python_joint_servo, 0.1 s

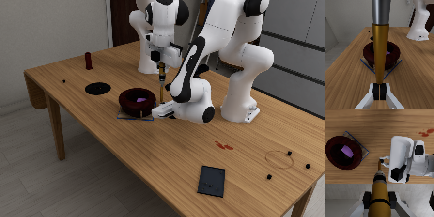R joints 32 26 30 87 -14 70 64, 440 203 320, 1 1 -100, 0 100 1, 30. L joints -17 15 13 148 79 73 19, 440 216 139, 0 -96 -29, -100 0 1, 2. Camera 1236 1090 859, -57 -63 -53, -75 66 3
right.servo_j([0.557, 0.462, 0.520, 1.527, -0.237, 1.215, 1.113])
right.gripper.move(0.030)
left.servo_j([-0.303, 0.255, 0.220, 2.583, 1.373, 1.267, 0.338])
left.gripper.move(0.002)

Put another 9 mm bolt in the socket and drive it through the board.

right.servo_j([0.559, 0.467, 0.518, 1.531, -0.241, 1.209, 1.114])
right.gripper.move(0.000)
left.servo_j([-0.305, 0.252, 0.219, 2.583, 1.372, 1.273, 0.339])
left.gripper.move(0.000)
